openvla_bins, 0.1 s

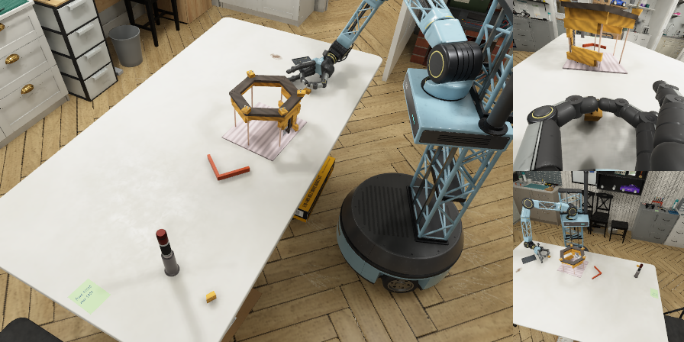R 237 -407 1895, -62 70 -35, -78 -51 37, 0, tips 0 -13 158, 30 100 174, 0 9 160, -30 106 171. Base. Camera 1154, 0 -68 -73

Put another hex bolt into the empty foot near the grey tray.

128 129 127 128 128 128 0 128 128 128 128 128 128 128 128 128 128 128 128 128 128 128
